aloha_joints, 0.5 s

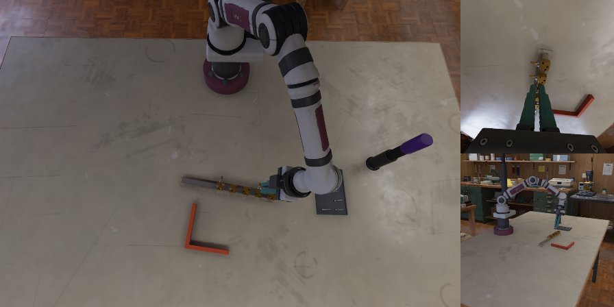R joints -23 51 74 -39 80 105, 443 117 89, -7 -32 -94, 99 -12 -3, 6. Camera 559 9 781, -30 1 -95, -1 100 1
[-0.401, 0.895, 1.285, -0.686, 1.389, 1.838, 0.07]

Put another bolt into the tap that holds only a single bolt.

[-0.409, 1.016, 1.250, -1.061, 1.616, 1.954, 0.00]
